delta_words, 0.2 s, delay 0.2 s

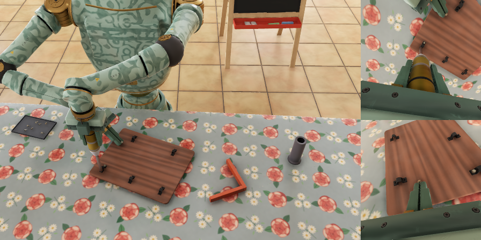R -242 987 871, 67 64 -38, -49 0 -87, 2. L -290 841 744, 0 100 0, 100 0 -8, 37. Base. Camera 1012, -1 71 71, 100 1 0

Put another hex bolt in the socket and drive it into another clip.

R down 4 tipaway 1 close 1 L down 3 near 1 tipaway 0 close 10 B500500500
